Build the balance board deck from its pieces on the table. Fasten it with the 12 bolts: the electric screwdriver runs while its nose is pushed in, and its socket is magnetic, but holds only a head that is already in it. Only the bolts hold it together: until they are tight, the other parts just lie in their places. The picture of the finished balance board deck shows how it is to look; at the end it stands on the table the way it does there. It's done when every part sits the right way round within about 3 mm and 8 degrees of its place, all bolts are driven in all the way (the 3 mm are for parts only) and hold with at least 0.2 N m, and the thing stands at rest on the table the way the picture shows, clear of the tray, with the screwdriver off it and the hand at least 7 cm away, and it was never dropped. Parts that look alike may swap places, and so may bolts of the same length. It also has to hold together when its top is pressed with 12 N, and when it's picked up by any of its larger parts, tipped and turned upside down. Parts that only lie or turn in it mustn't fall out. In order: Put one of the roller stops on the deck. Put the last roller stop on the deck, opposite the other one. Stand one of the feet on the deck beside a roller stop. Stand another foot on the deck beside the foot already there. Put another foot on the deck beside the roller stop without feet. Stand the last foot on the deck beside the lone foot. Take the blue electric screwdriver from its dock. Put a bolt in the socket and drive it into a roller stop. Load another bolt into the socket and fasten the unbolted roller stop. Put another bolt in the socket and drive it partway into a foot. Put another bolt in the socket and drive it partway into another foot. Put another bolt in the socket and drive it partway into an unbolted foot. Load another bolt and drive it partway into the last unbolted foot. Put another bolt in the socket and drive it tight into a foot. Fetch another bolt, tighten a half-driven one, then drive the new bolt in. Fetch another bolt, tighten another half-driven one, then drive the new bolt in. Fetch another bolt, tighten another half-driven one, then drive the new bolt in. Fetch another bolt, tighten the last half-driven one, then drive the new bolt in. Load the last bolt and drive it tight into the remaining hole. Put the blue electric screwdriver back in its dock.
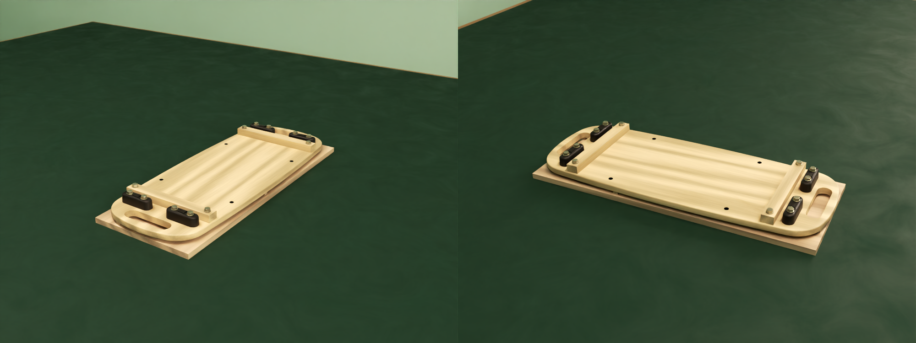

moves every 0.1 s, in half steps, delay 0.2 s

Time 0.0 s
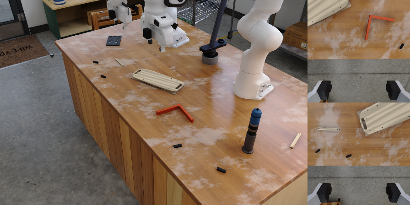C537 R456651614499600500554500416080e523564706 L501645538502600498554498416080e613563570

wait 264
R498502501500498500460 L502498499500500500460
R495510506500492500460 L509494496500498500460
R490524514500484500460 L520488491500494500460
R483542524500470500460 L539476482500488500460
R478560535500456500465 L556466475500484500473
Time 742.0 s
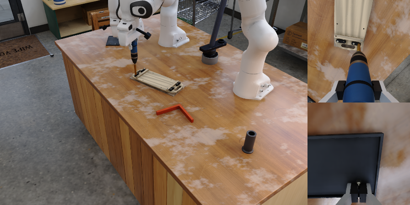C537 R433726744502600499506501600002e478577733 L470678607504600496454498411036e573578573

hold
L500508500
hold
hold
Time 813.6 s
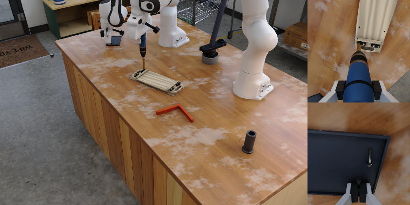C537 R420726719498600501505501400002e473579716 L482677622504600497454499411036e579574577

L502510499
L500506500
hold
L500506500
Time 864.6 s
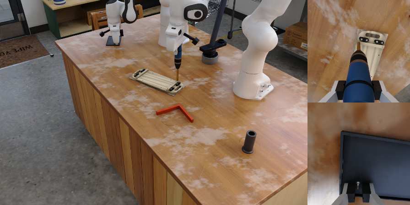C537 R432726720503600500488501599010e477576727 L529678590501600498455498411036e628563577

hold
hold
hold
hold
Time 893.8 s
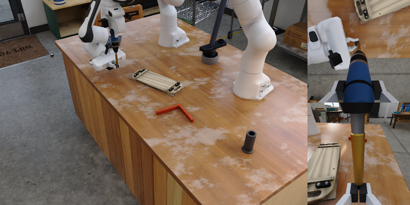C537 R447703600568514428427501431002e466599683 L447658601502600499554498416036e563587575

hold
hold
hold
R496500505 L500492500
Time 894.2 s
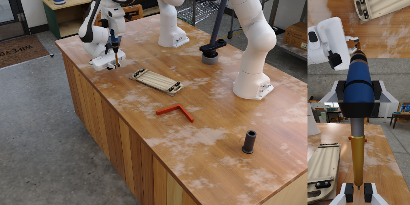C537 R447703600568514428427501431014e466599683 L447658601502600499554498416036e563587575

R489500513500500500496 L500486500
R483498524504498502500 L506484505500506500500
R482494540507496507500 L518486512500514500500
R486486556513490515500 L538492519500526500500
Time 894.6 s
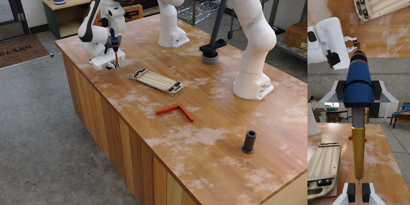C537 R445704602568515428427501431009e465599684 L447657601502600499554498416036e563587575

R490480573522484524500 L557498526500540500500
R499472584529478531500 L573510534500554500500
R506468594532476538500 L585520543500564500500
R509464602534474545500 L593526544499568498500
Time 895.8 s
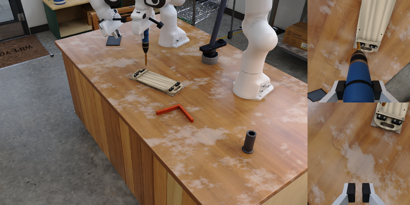C537 R445684659540590486466500406009e504565710 L486670621501600497456498410036e587570577

R503466584512478545500 L499506498
R501474563508482536500 L499502498
R500482544506488525500
R500490524505494514500
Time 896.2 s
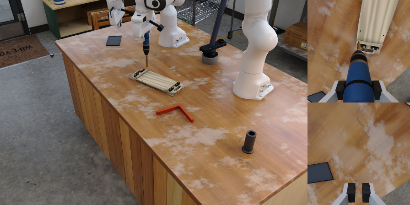C537 R446677678508600498482500402009e527563728 L486673620501600498455498411036e586571577

R500496510
hold
hold
hold
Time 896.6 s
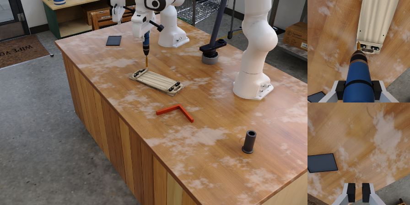C537 R446675682500600500486500401009e535564733 L486673620501600498455498411036e586571577

hold
hold
hold
hold
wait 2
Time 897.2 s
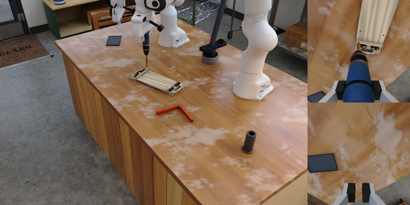C537 R446675682500600501486501401009e535564733 L486673620501600498455498411036e586571577

hold
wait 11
L501498502
L501502502
L501504502
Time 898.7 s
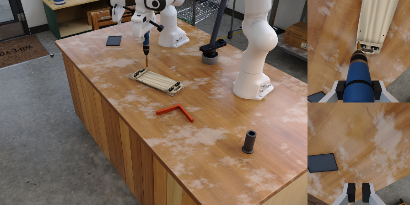C537 R446675682500600501486501401009e535564733 L486673620501600498455498411036e586571577

L501504502
L498502501
L498504501
L499506498
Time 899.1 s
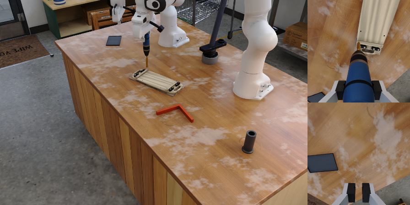C537 R446675682500600501486501401009e535564732 L487674621501600498455498411036e585571577

L500508500
L500506500
L500504500
L500502500
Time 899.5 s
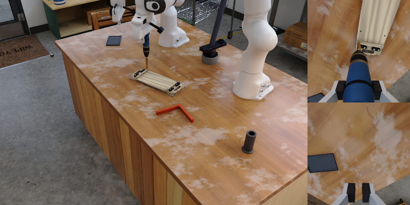C537 R446675682500600501486501401009e535564732 L486676621501600498455498411036e584571577

L500502500
hold
hold
hold
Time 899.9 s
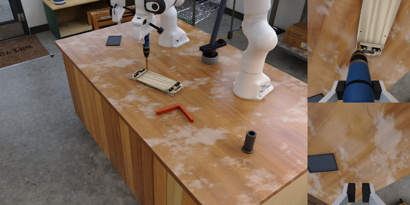C537 R446675682500600501486501401009e535564732 L486677621501600498455499411036e584572577

hold
hold
hold
hold
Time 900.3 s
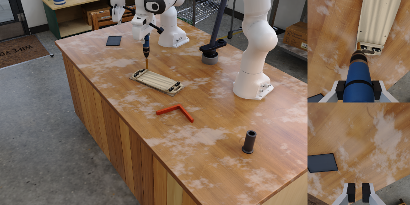C537 R446675682500600501486501401009e535564732 L486677621501600498455499411036e584572577

hold
hold
hold
hold
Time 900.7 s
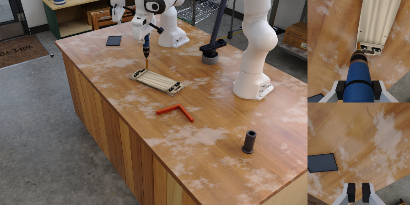C537 R446675682500600501486501401009e535564732 L486677621501600498455499411036e584572577

hold
hold
hold
hold
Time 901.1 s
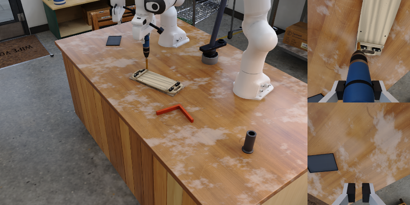C537 R446675682500600501486501401009e535564732 L486677621501600498455499411036e584572577

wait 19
L500502500
L500504500
L500506500
L502508499
hold
hold
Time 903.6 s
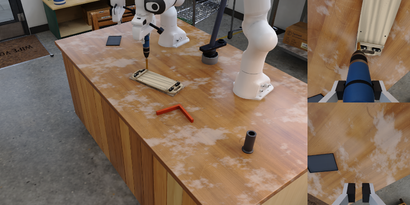C537 R446675682500600501486501401009e535564732 L486677621501600498455499411036e584572577

hold
L500506500
hold
L500506500
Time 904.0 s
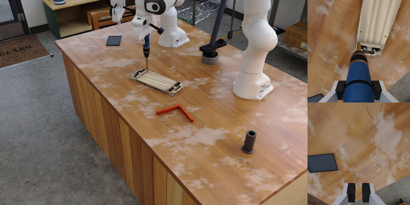C537 R446675682500600501486501401009e535564732 L487677621501600498455499411036e584572577

L500506500
hold
hold
L500506500
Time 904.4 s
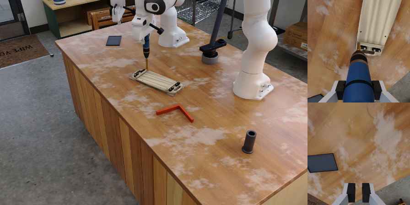C537 R446675682500600501486501401009e535564732 L486678621501600498455499411036e583572577

hold
L500506500
hold
hold
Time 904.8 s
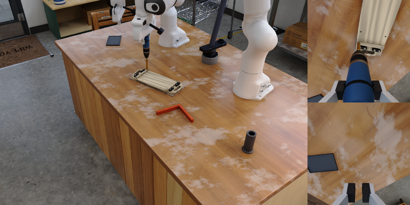C537 R446675682500600501486501401009e535564732 L486678621501600498455499411036e583572577

L502506499
hold
L500506500
L500506500
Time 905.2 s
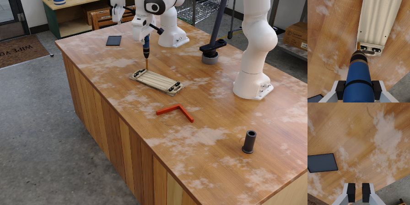C537 R446675682500600501486501401009e535564732 L486678621501600498455499411036e583572577

hold
hold
L500504500
L500502500
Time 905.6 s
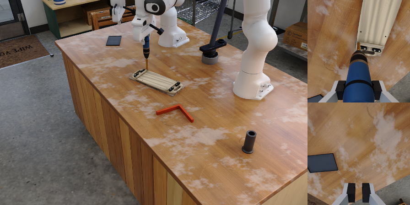C537 R446675682500600501486501401009e535564732 L487678621501600498455499411036e583572577

L501498502
L500496500
L500498500
L500498500
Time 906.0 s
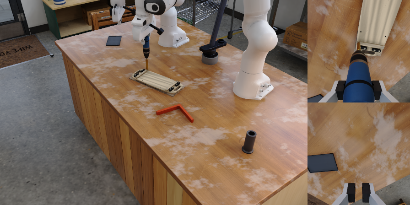C537 R446675682500600501486501401009e535564732 L487678621501600498455498411036e583572577

hold
hold
hold
hold
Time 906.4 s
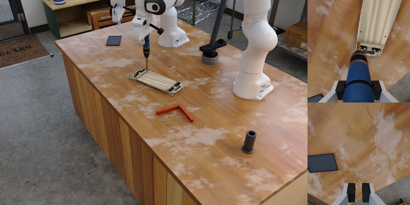C537 R446675682500600501486501401009e535564732 L487678621501600498455498411036e584572577

hold
hold
hold
hold
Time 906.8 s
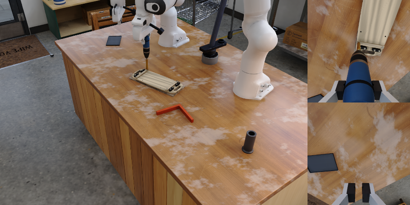C537 R446675682500600501486501401009e535564732 L487678621501600498455498411036e584572577

hold
hold
hold
hold
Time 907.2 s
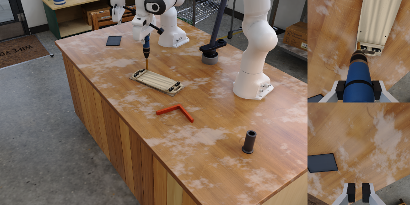C537 R446675682500600501486501401009e535564732 L487678621501600498455498411036e583572577

hold
hold
hold
hold
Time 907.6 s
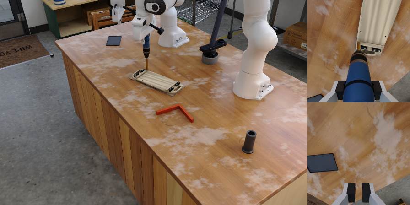C537 R446675682500600501486501401009e535564732 L487678621501600498455498411036e583572577

hold
hold
hold
hold
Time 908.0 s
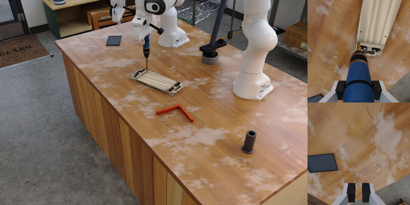C537 R446675682500600501486501401009e535564732 L487678621501600498455498411036e583572577

hold
hold
hold
hold
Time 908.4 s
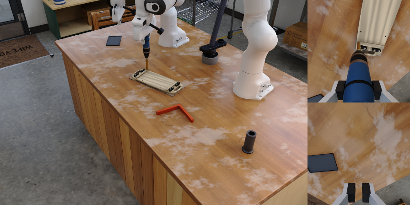C537 R446675682500600501486501401009e535564732 L487678621501600498455498411036e583572577

hold
L500500500
L500502500
L500506500
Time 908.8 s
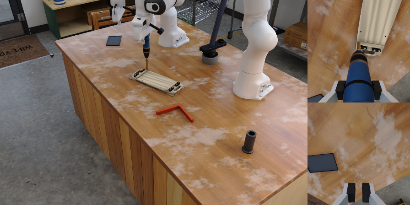C537 R446675682500600501486501401009e535564732 L487678621501600498455498411036e583572577

hold
L503508500
L501508502
hold
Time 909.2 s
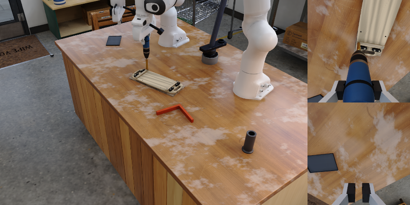C537 R446675682500600501486501401009e535564732 L487678621501600498455498411036e583572577

L500506500
hold
hold
hold
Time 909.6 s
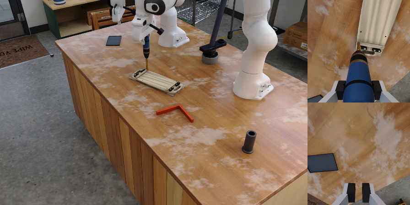C537 R446675682500600501486501401009e535564732 L486678621501600497455498411036e583572577

L502508499
hold
hold
hold
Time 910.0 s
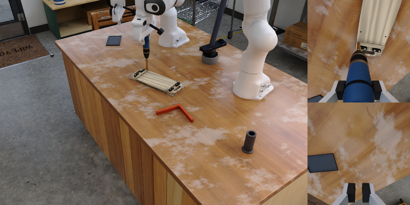C537 R446675682500600501486501401009e535564732 L487678621501600497455498411036e583572577

hold
hold
L500508500
hold
